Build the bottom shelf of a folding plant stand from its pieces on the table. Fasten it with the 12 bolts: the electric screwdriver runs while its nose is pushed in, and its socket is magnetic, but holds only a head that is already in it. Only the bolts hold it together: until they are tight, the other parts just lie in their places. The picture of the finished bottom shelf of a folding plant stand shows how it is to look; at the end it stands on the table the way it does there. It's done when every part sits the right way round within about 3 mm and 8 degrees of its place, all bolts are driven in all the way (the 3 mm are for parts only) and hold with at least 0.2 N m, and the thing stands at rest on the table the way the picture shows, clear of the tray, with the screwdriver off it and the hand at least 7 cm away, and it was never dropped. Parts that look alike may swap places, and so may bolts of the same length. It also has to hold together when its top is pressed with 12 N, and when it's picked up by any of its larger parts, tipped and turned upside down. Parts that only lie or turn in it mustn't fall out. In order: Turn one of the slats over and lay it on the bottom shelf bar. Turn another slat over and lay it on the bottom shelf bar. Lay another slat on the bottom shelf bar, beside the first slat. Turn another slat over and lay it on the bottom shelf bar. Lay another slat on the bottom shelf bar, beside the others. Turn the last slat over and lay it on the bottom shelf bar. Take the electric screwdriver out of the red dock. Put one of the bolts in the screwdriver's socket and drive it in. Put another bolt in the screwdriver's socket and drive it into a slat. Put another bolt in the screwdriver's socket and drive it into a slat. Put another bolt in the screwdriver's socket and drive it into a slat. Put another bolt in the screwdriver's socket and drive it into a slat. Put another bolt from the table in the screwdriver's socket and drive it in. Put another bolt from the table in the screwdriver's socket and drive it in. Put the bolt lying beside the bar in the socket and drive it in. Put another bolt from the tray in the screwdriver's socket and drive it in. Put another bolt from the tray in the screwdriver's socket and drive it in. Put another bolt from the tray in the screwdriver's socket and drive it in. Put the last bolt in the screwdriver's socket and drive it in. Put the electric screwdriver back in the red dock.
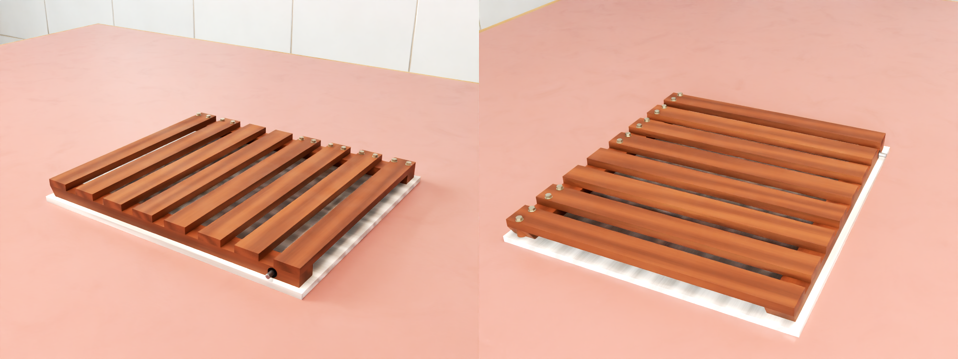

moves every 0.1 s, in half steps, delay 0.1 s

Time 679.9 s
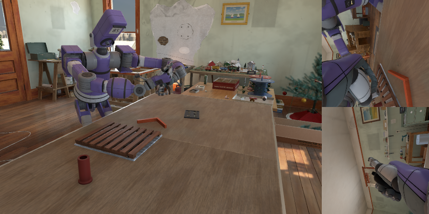C516 R512535567542433561584504446000t568594579i521535577m505531566r489531566e399561555 L502585586492555417599492486000t517458606i519449607m507455562r490457555e510548690

Lt502488492i502512492m500501501r500500501
Li502511493
Lm500501502r500500502
Lt502489493
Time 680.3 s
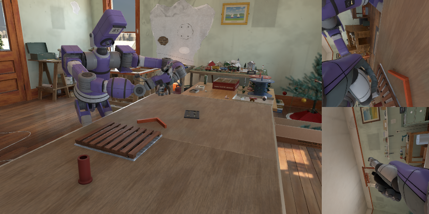C516 R512535567542433561584504446000t568594579i521535577m505531566r489531566e399561555 L502585586492555417599492486000t517458607i520449608m507455563r490457556e510548690

Li502510493
Lm500500501r500501501
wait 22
R500496500
R498488494
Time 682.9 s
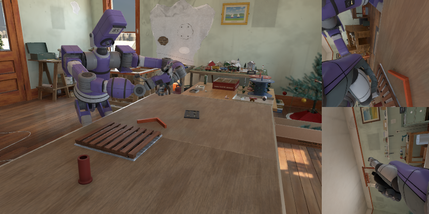C516 R512535567542433561584504446000t568594579i521535577m505531566r489531566e399561555 L502585586492555417599492486000t517458607i519449608m507456565r490458558e510548690

R497476486
R494458477
R490446473
R492452479
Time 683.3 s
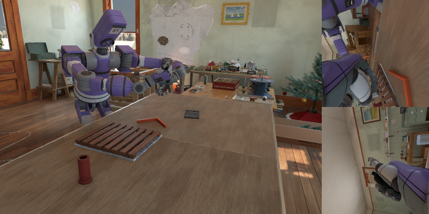C516 R511531564542433561584504446000t568594579i521535577m505531566r489531566e398558554 L502585586492555417599492486000t517458607i519449608m507456565r490458558e510548690

R495470488
R496486496
R498494498
hold
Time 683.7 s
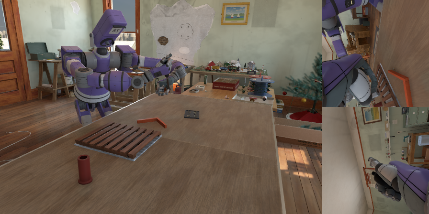C516 R510524561542433561584504446000t568594579i521535577m505531566r489531566e397554552 L502585586492555417599492486000t517458607i519449608m507456565r490458558e510548690

hold
hold
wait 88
L504500502502498502500t502491494i502508494m499500502r500500501
L512502503506492504500t501498497i500501497m499501505r500501504
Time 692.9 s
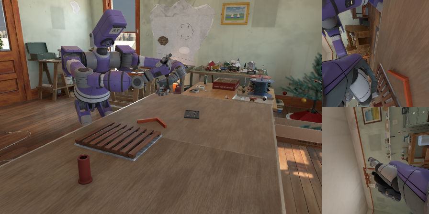C516 R510524561542433561584504446000t568594579i521535577m505531566r489531566e397554552 L502585586492555417599492486000t517458607i519449608m507456565r490458558e510548690

L522508502511484509500t500505499i499495499r500501506
L530512502515478513500t500506500i499493500m500502505r500501506
L532514502517474515500m500501504r500501504
L534514505519472515500
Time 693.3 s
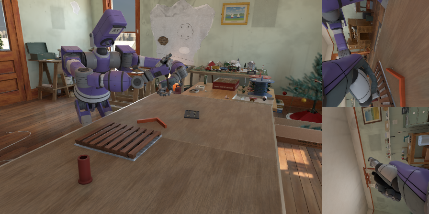C516 R510524561542433561584504446000t568594579i521535577m505531566r489531566e397554552 L506586587497560420600499496000t517461606i519445607m506457570r490459564e510548690

L534514503519474515500r500500501
L536514503519474515500m500499501
L536514503519474514500m500499501
L538512505519472514500m500499501
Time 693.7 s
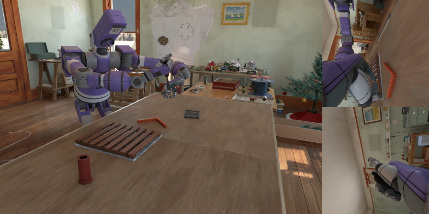C516 R510524561542433561584504446000t568594579i521535577m505531566r489531566e397554552 L513589588503570428599509514000t517464606i518442608m506458573r490460566e510548690

L536514505519474515500m500499501
L534516503519474515500
L534516503519474514500
L536514503519472514500e503492488
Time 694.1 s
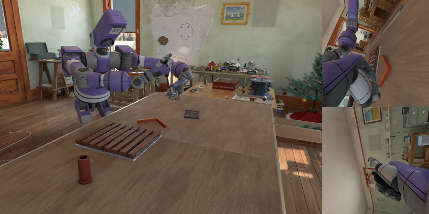C516 R510524561542433561584504446000t568594579i521535577m505530566r489531566e397554552 L521593589508580440592517534000t517464606i518442608m506457574r490460566e510548688

L534512503519474514500
L536514503519474515500
L534516503519474515500
L536514503519472514500
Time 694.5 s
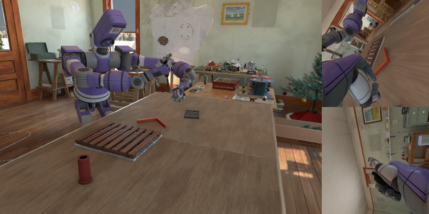C516 R510524561542433561584504446000t568594579i521535577m505530566r489531566e397554552 L530597590509589456580520557000t517464606i518442608m506457574r490460566e511548685

L536512503519472514500
L538512503519472514500
L538514503519474515500
L536516503519474515500
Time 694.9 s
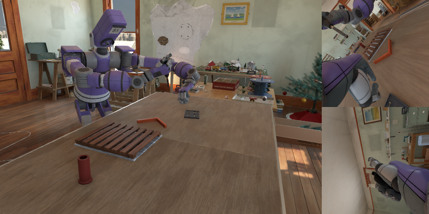C516 R510524561542433561584504446000t568594579i521535577m505530566r489531566e397554552 L538600591506596471564519574000t517464606i518442608m506457574r490460566e511548680

L536518503517474513500
L536520503517474513500
L532530500515478511500
L524542500512484507500
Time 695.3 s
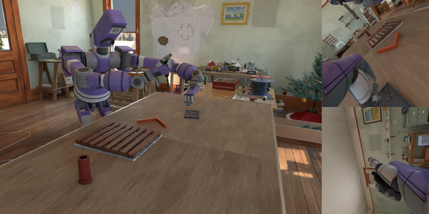C516 R510524561542433561584504446000t568594579i521535577m505530566r489531566e397554552 L545604593499599484546514587000t517464606i518442608m506457574r490460566e512548672

L512544501508490505500e498510474
L504536500
L502520498
hold
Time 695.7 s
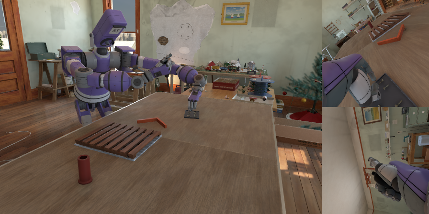C516 R510524561542433561584504446000t568594579i521535577m505530566r489531566e397554552 L549612593495599490538511592000t517464606i518442608m506457574r490460566e511551666

L500502500
hold
hold
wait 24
L496504502
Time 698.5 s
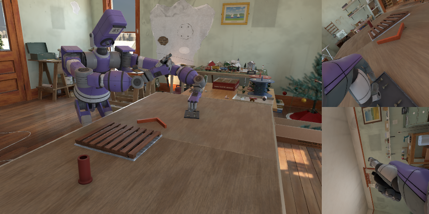C516 R510524561542433561584504446000t568594579i521535577m505530566r489531566e397554552 L549614593495599490538511592000t517464606i518442608m506457574r490460566e511552666

L490512505
L485518509
L483522509
L485522509
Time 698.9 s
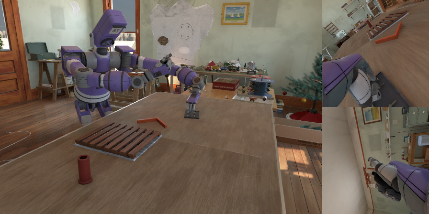C516 R510524561542433561584504446000t568594579i521535577m505530566r489531566e397554552 L546617594495599490538511592000t517464606i518442608m506457574r490460566e511552668

L490520505
L496512502500500498500
L498510500
L500508500
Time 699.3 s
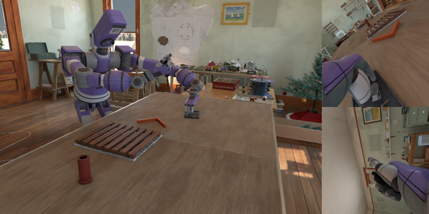C516 R510524561542433561584504446000t568594579i521535577m505530566r489531566e397554552 L545620595496599490538510592000t517464606i518442608m506457574r490460566e511554671

hold
hold
hold
Lt501501501
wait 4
L500500500
Lt500499501i500502500
Lt500497500i501505500
hold
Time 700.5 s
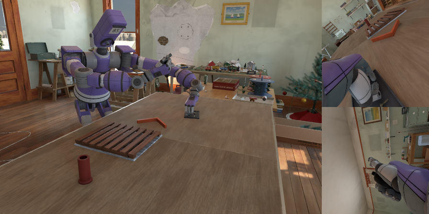C516 R510524561542433561584504446000t568594579i521535577m505530566r489531566e397554552 L545621595496599491538510592000t518463606i518442608m506457574r490460566e511554670

L500500500t500496500i501505500
Li500504500
Lt500497500
Lt500500499i500501499
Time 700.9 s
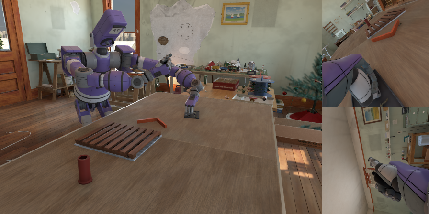C516 R510524561542433561584504446000t568594579i521535577m505530566r489531566e397554552 L545621595496599491538510592000t518460606i519447608m506456574r490460566e511554670

Lt501498497i501503497m500500498r500500499
Lt501495496i501506496m500500497r500500497
Li501505497m500500497
Lm500500497r500500497
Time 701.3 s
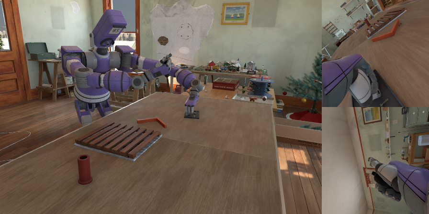C516 R510524561542433561584504446000t568594579i521535577m505530566r489531566e397554552 L545621595496599491538510592000t518460606i519448607m506456572r490460565e511554670

Lm500500497r500500497
Lm500500497
Lm500500497r500500497
L498498500m500500497r500499497
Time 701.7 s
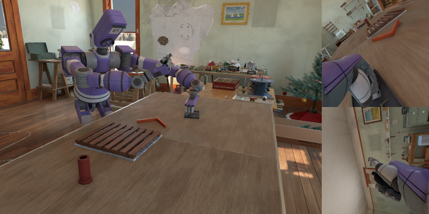C516 R510524561542433561584504446000t568594579i521535577m505530566r489531566e397554552 L545621595496599490538510592000t518460606i519448608m506456569r490460561e511554670

L498496500m500500497
L500492500m500500497r500499497
L502486500m500500497r500499498
L500480500m500499498
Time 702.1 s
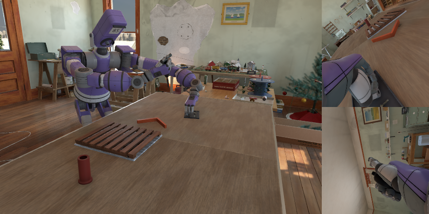C516 R510524561542433561584504446000t568594579i521535577m505530566r489531566e397554552 L545620594496599491538510592000t518460606i519448608m506456565r490459558e511554671

L498476502r500499499
L498478502r500499499
L500486500
L500496500
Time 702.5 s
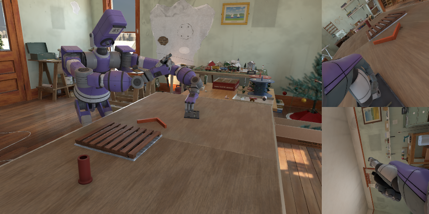C516 R510524561542433561584504446000t568594579i521535577m505530566r489531566e397554552 L544615595496599490538510592000t518460606i519448608m506455563r490457556e511552673

hold
hold
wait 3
Lt500494497i501506496
Lt501489494i502511493m500500501r500500501
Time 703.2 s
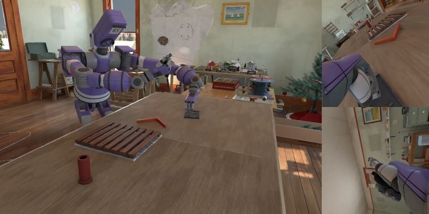C516 R510524561542433561584504446000t568594579i521535577m505530566r489531566e397554552 L545615595496599490538510592000t518460606i519448608m506455563r490457556e511551673

Lt502485491i503514490
hold
Li503515490m500500499
Lr500500499
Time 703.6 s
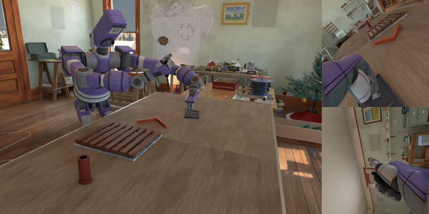C516 R510524561542433561584504446000t568594579i521535577m505530566r489531566e397554552 L545615595496599490538510592000t518460606i519448608m506455564r490457556e511551673

hold
Lt502484490
hold
hold
hold
